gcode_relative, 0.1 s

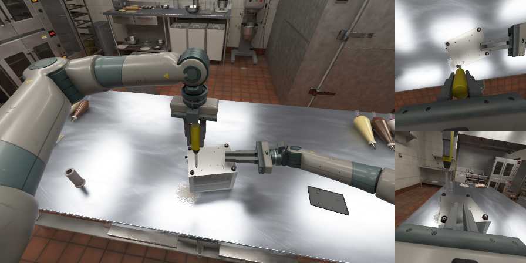R 597 -47 180, -1 99 -17, 100 1 0, 15. L 524 78 329, 0 -1 -100, 0 -100 1, 32. Camera 138 12 753, 71 11 -69, 15 -99 0

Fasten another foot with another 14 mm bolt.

T2 G91 G1 X-1.2 Y2.5 Z-3.3 A0.0 B0.0 C0.0 S22.5
